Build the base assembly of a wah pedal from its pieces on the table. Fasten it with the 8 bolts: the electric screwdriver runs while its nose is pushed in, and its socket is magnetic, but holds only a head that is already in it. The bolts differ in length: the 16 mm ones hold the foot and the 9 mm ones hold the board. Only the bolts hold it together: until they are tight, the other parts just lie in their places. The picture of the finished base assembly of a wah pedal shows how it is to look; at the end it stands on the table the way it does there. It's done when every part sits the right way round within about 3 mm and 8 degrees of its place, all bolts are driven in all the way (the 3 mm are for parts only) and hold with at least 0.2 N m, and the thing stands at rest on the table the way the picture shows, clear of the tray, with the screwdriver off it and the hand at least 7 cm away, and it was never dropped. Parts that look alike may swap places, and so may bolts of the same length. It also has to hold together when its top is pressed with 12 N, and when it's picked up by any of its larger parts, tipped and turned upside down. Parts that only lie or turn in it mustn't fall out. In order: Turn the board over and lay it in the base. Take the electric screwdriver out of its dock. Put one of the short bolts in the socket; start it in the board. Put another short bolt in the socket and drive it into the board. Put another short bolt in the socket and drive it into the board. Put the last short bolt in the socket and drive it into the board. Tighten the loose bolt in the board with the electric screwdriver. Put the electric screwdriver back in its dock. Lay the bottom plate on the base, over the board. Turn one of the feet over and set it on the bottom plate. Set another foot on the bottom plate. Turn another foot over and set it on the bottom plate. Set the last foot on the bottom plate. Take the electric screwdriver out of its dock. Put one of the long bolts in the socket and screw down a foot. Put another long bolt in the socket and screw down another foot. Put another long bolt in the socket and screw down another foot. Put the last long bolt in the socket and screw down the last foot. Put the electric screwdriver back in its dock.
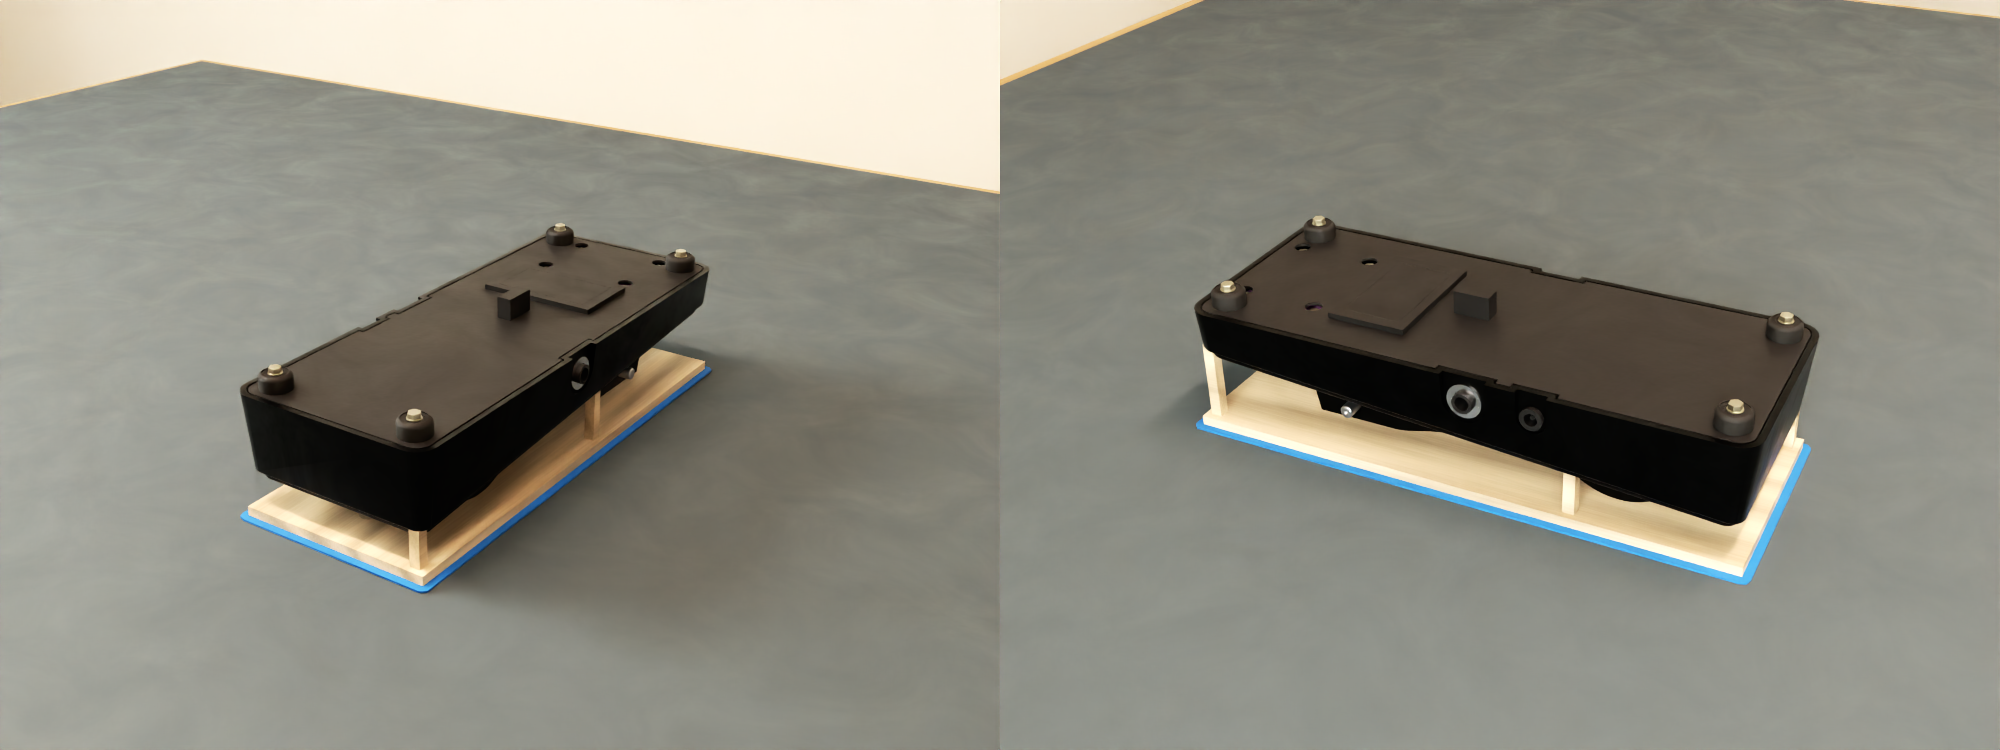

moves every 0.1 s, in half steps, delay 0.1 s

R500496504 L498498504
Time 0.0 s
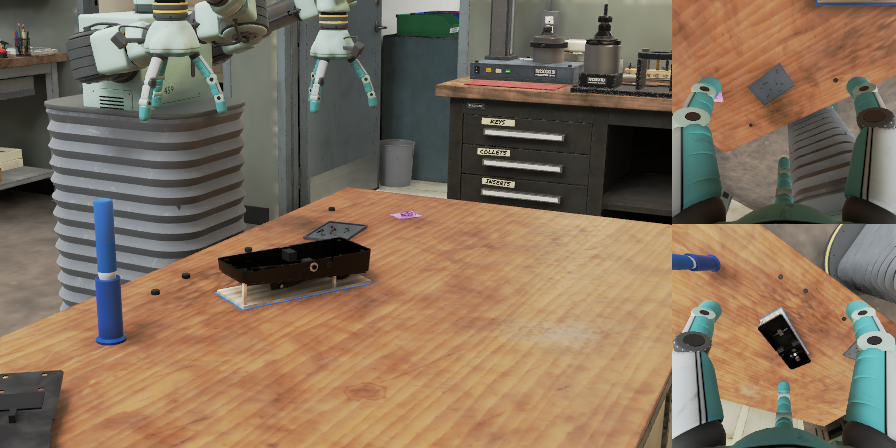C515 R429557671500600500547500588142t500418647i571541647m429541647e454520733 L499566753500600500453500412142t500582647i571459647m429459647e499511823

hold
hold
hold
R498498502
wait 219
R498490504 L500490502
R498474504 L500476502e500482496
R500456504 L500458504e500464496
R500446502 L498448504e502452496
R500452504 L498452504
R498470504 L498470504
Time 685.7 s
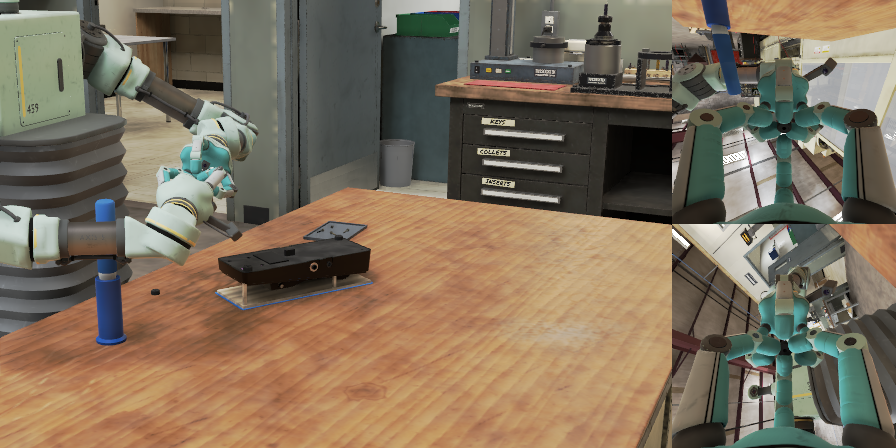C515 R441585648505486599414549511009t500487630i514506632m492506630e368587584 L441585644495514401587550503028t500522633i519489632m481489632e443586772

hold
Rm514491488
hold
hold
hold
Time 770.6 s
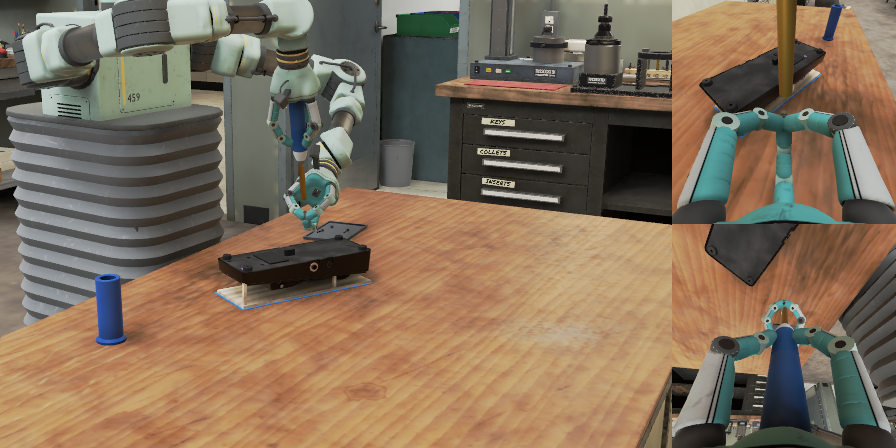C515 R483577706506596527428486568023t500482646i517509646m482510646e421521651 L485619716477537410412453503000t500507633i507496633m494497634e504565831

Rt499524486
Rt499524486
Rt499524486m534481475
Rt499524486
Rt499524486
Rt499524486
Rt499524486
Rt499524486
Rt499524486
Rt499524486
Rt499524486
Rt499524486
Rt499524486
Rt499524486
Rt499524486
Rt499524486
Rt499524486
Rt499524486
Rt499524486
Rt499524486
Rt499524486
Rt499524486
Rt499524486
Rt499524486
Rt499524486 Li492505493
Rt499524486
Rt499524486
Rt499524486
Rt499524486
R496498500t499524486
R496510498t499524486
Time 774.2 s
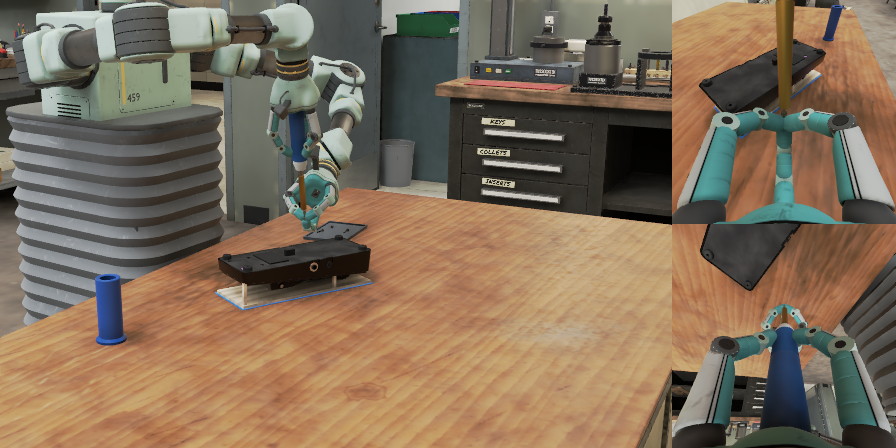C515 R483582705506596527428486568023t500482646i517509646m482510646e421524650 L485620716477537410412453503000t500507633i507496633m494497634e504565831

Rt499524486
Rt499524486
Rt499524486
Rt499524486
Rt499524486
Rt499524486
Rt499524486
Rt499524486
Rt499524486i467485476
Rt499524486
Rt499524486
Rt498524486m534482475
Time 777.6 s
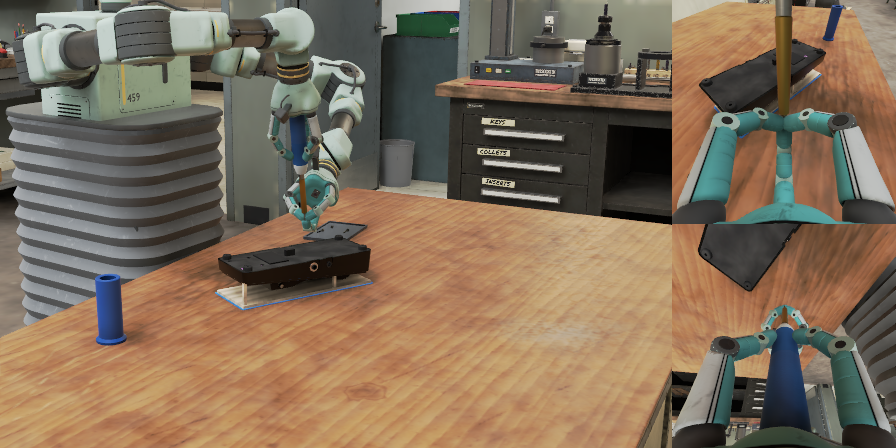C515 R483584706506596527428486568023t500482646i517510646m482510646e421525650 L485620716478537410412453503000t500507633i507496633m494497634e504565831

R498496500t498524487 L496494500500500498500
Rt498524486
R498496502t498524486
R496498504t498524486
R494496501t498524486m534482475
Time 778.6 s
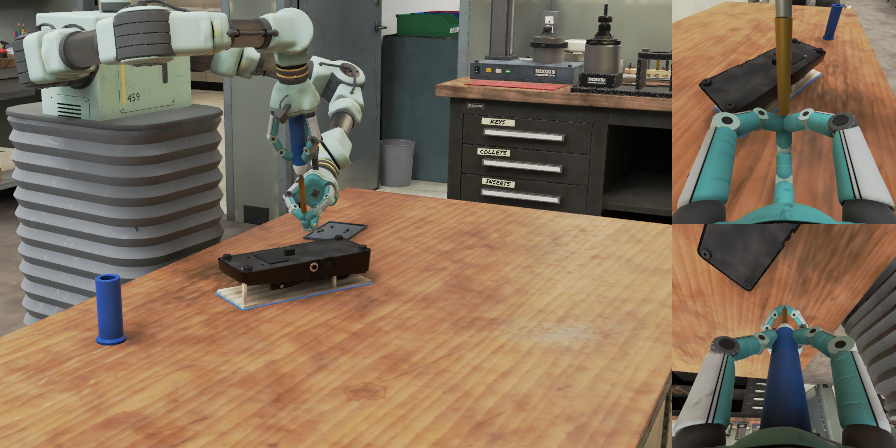C515 R483583706506596527428486568023t500482646i517510646m482510646e421525650 L485620716478537410411454503000t500507633i507496633m494496634e504565831

R500498498t498524486 L498496500
R502498502t498524486m533483477
R500496504t498524486
R498496506t498524487m534482476
R494494503t498524487m535481475
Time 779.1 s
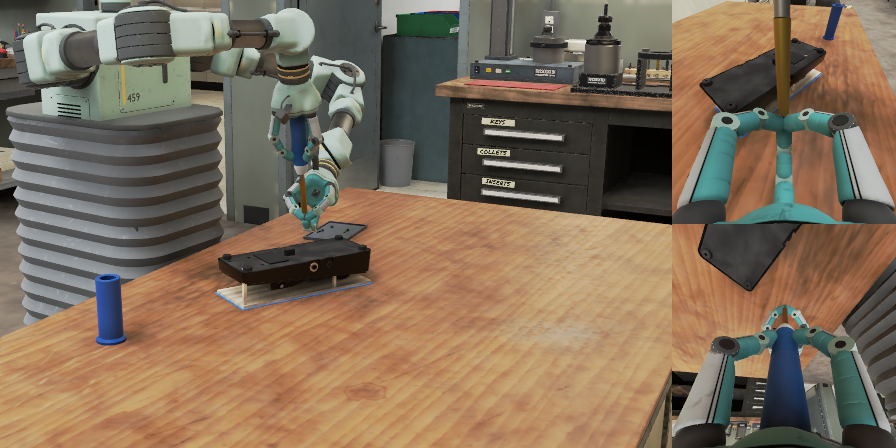C515 R483583706506596527428485568023t500483646i517510646m482511646e421525650 L485620716478537410411454503000t500507633i507496633m494496634e504565831

R492496503t498524487
R490498499t498524486m534482475
R492500497t498524486m534482476
R495500494t498524486
R499498494t498524486
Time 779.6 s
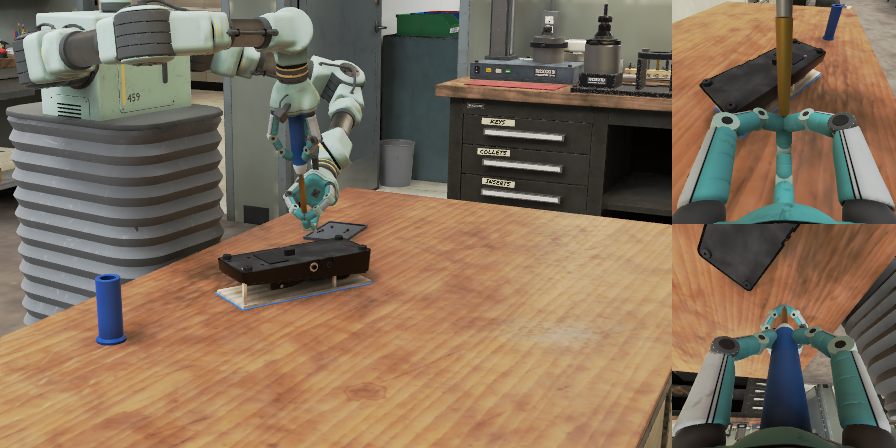C515 R482583706507596527428486568023t500482646i517509646m482510646e421525650 L485620716478537410411454503000t500507634i507496633m494496634e504565831

R501498494t498524486m533483477
R502498498498494500500t498524486
R504496502496480496500t498524486
R501496506497466490500t498524486
R497494508497458488500t498524486m533482476
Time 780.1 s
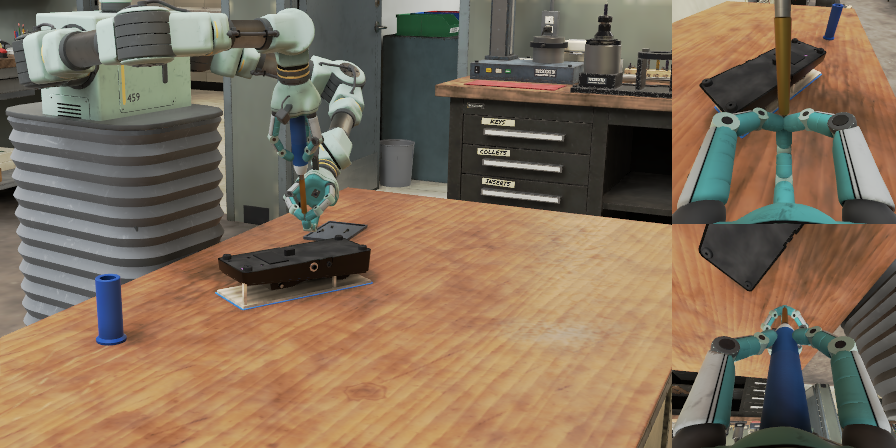C515 R483583706506596527424487563023t500483646i517510646m482511646e422525650 L485620716478537410411454503000t500507634i507496633m494496634e504565831

R493496507497454486500t498524486m534482475
R492496503495454488500t498524486m535481474
R492496499497454488500t498524486
R494498496497456488500t498524486 Lt500496498m507504495
R496498496497452486500t498524486m534482475 Lm506504495
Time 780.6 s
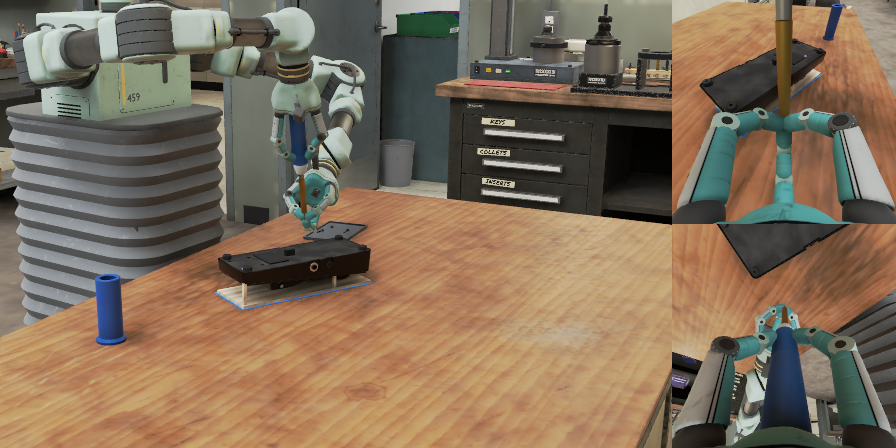C515 R483583706506596526406496535023t500482646i517509646m483510646e422524650 L485619716478537410411454503000t500507634i507496633m494496634e504565831

R496498498497442484500t498524486m533482476
R496498500496430482500t498524486
R496498502496424480500t498524486m534482475
R498498502494422477500t498524486m534481475 Lt500495497i493505494
R496496502494422477500t498524486 Lm506503496
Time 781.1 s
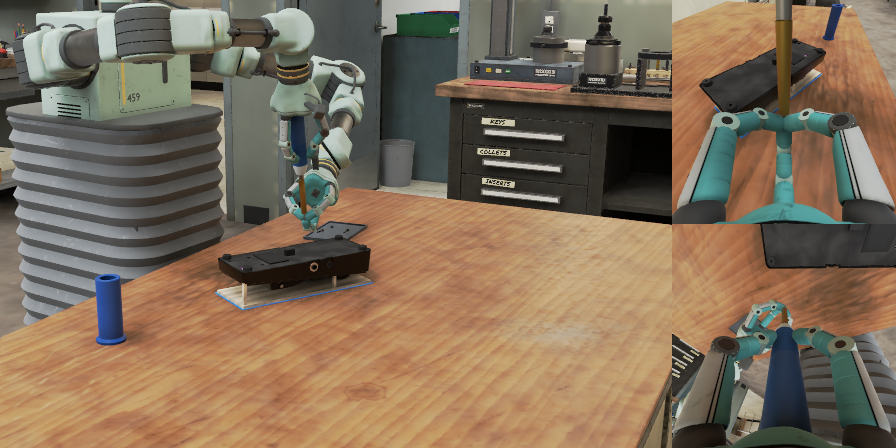C515 R483584706506596527401510488023t500482646i517509646m482511646e421524650 L485620716478537410411454503000t500507634i507496633m494496634e504565831

R496496500494422479500t498524486i467485476
R496496500496422480500t498524486m534482476
R496498500496422480500t498524486m534482475
R496498500496422478500t498524486
R496498500494430481500t498524486
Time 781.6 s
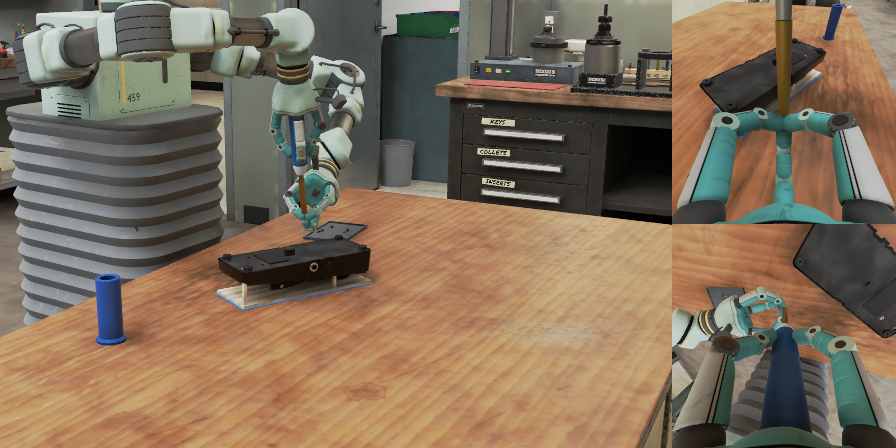C515 R483584706506596527427523436023t500482646i517509646m482510646e421523650 L485620716478537410411454503000t500507634i507496633m494496634e504565831

R496496500495454488500t498524486
Rt498524487m534482476
Rt498524486m534482475
R496498500500500500500t498524486
Rt498524486
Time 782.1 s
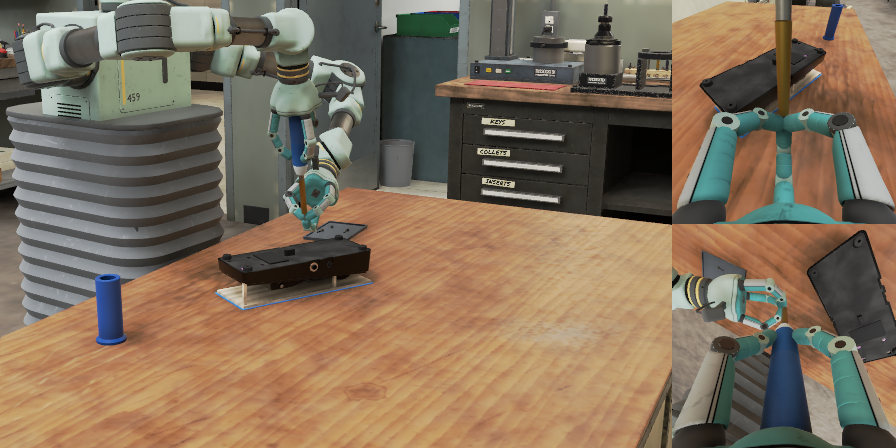C515 R483583706506596527448526419023t500482646i517509646m482510646e421522651 L485619716478537410411454503000t500507634i507496634m494496634e504565831

Rt498524487
Rt498524487
Rt498524487
Rt498524486
Rt498524486
Rt498524486
Rt498524486
Rt498524486
Rt498524486 Lt500496498i494504495m505503497
Rt498524486 Lt500497498i495503496m504502497
Rt498524486 Li496503496
R496496500t498524486 Li496503497m503502498
R496494500t498524486m534481475 Lt500498498
R496490498t498524486 Lt500498499i497502498
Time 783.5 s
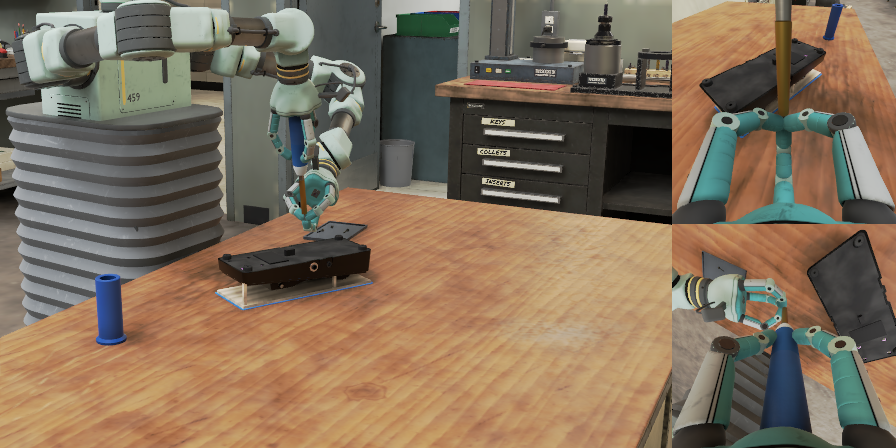C515 R483583706506596527448526419023t500482646i517509646m482510646e421523651 L485619716478537410411454503000t500507634i507496634m493496634e504565831

R496486498t498524486
R494480496500504502500t498524486
R495472494502516504500t498524486
R495468492501530508500t498524486
R495468492503540510500t498524486
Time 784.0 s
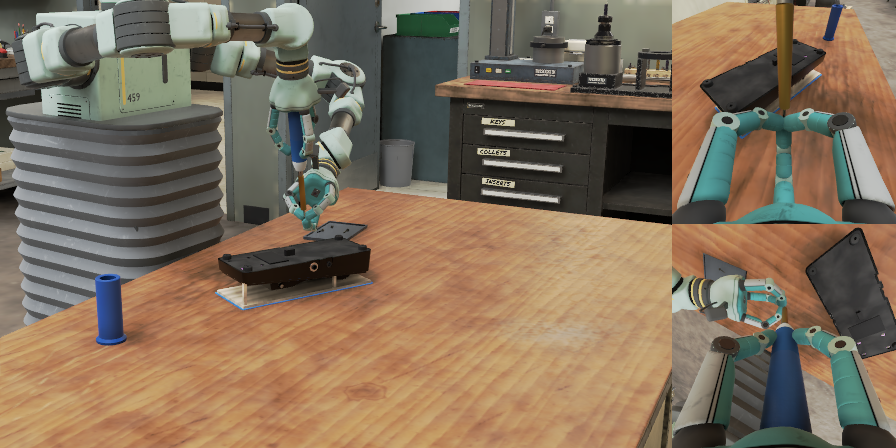C515 R483580705506596527441525423023t500482646i517510646m482510646e420520650 L485619716478537410411454503000t500507634i507496634m493496634e504565831

R497472494503542512500t498524486i467485476m533482476 Lt500498498
R496480496501530508500t498524486
Rt498524486
Rt498523487
Rt498523487
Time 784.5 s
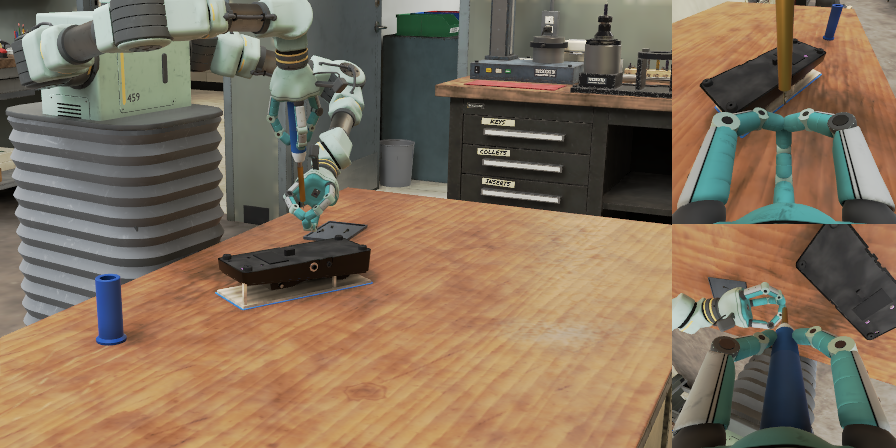C515 R483577704506596526426522436023t500482646i517510646m482510646e420518650 L485619716478537410411454503000t500507634i507496634m494496634e504565831

Rt498524487
Rt498524487
Rt498524487
Rt498523486
Rt498523486
Rt498523486
Rt498523486
Rt498523487
Rt498523487
Rt498523487
Rt498523487
Rt498523487
Rt498523487
Rt498523487
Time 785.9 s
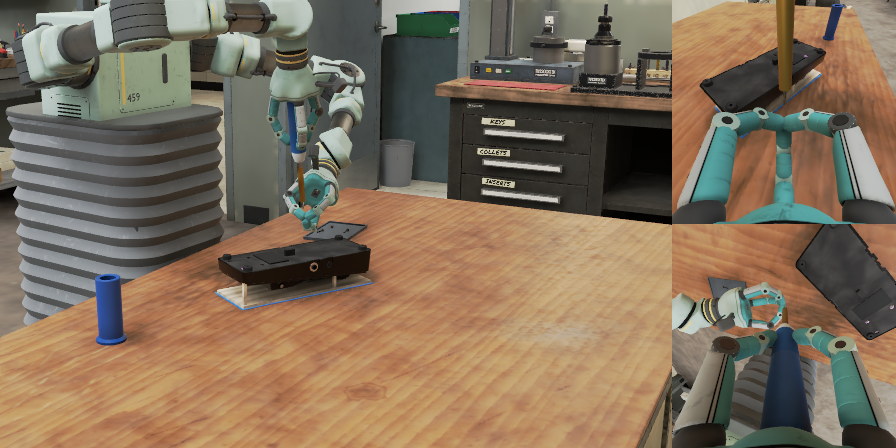C515 R483577704506596526426522436023t500483646i517510646m482511646e420518650 L485619716478537410411454503000t500507634i507496634m494496634e504565831

Rt498523487
Rt498523487
Rt498523487
Rt498523487
Rt498523487
Rt498523487
Rt498523487
Rt498523487
Rt498523487
Rt498523487
Rt498523487
Rt498523487
Rt498523487
Rt498523487
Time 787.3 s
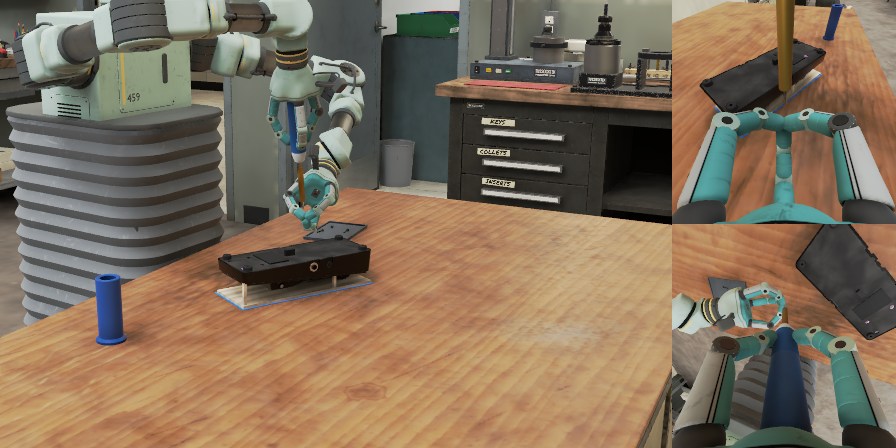C515 R483577704506596526426522436023t500483646i517510646m482511646e420518650 L485619716478537410411454503000t500507634i507496634m494496634e504565831

Rt498523487
Rt498523487
Rt498523487
Rt498523487
Rt498523487
Rt498523487
Rt498523487
Rt498523487
Rt498523487
Rt498523487
Rt498523487
Rt498523487
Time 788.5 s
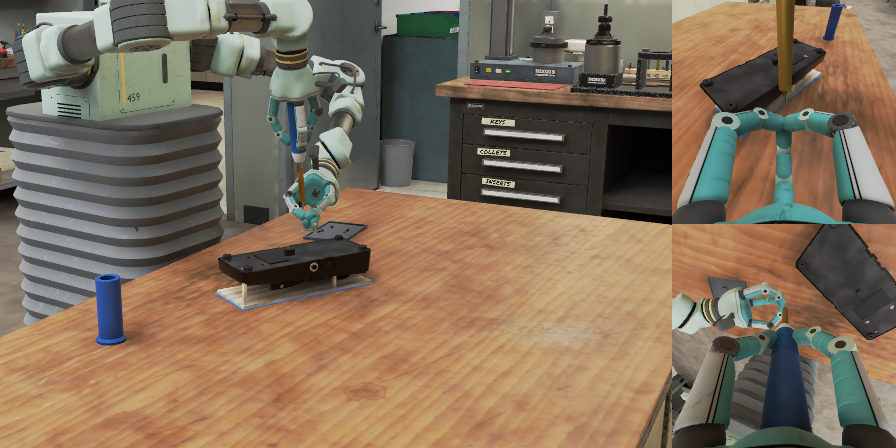C515 R483577704506596526426522436023t500483646i517510646m482511646e420518650 L485619716478537410411454503000t500507634i507496634m494496634e504565831

Rt498523487
Rt498523487
Rt498523487
Rt498523487
Rt498523487
Rt498523487
Rt498523487
Rt498523487
Rt498523487
Rt498523487
Rt498523487
Rt498523487
Rt498523487
Rt498523487
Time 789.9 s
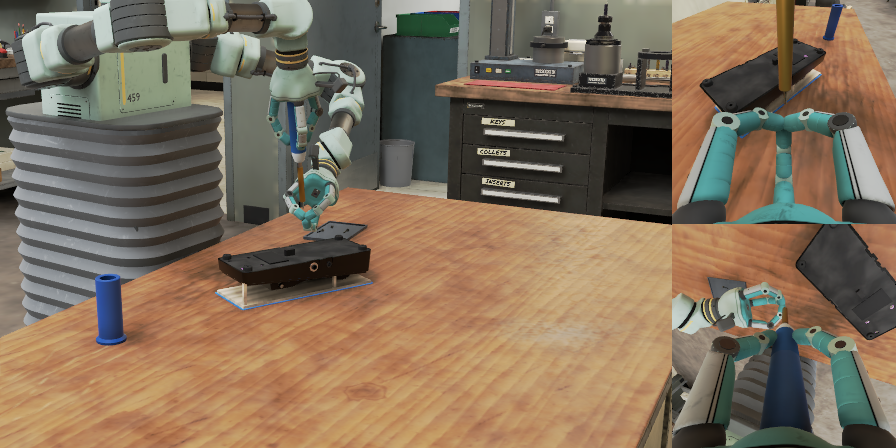C515 R483577704506596526426522436023t500483646i517510646m482511646e420518650 L485619716478537410411454503000t500507634i507496634m494496634e504565831

Rt498523487
Rt498523487
Rt498523487
Rt498523487
Rt498523487
Rt498523487
Rt498523487
Rt498523487
Rt498523487
Rt498523487
Rt498523487
Rt498523487
Rt498523487
Rt498523487
Rt498523487
Rt498523487
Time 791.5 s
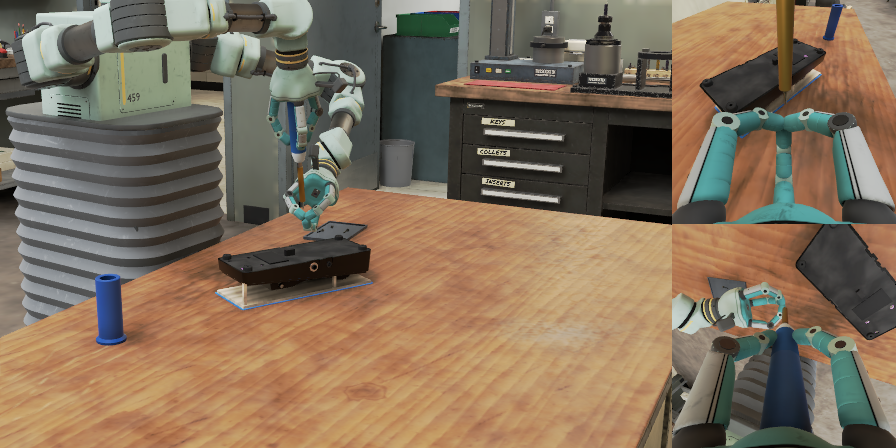C515 R483577704506596526426522436023t500483646i517510646m482511646e420518650 L485619716478537410411454503000t500507634i507496634m494496634e504565831

Rt498523487m533483476
Rt498523487
Rt498523487
Rt498523487
Rt498523487
Rt498523487
Rt498523487
Rt498523487
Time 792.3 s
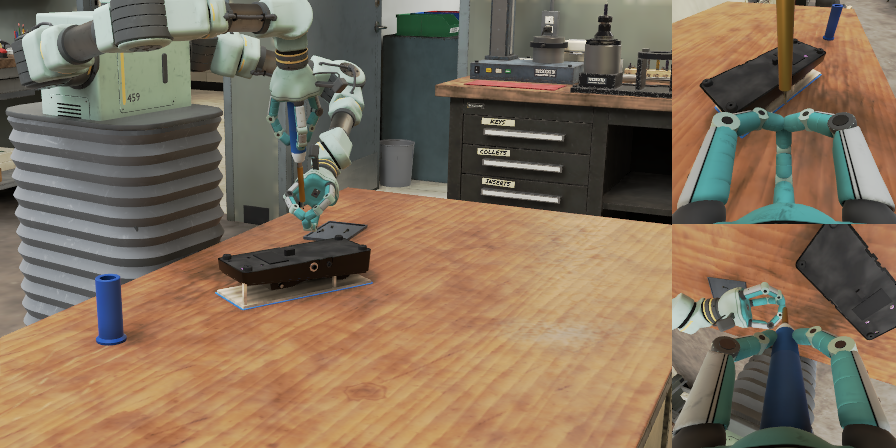C515 R483577704506596526426522436023t500483646i517510646m482511646e420518650 L485619716478537410411454503000t500507634i507496634m494496634e504565831

Rt498523487
Rt498523487
Rt498523487
Rt498523487
Rt498523487
Rt498523487
Rt498522487i467485476
Rt498522487
Rt498523487
Rt498523487m533482476
Rt498522487
Rt498522487
Rt498522487
Rt498523487
Rt498523487
Rt498522487
Rt498522487m533482477
Rt498522487
Rt498522487m533482476
Rt498522487m534482476
